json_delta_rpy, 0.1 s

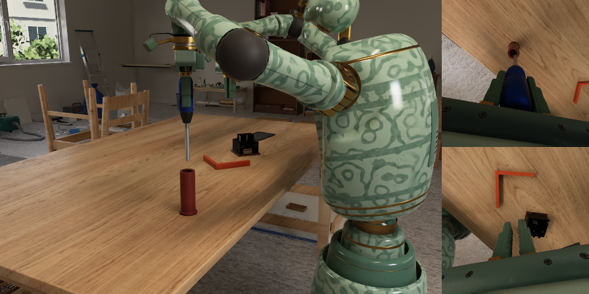R 524 -102 249, 0 0 -100, 91 -42 0, 11. L 432 360 291, 1 0 -100, 50 -87 0, 34. Base. Camera -70 1210 427, 42 -87 -25, -90 -43 0

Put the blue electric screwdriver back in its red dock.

{"left": {"grip": 0.00}, "base": {"forward": 0.0, "left": 3.3, "turn_left": 0.0}}
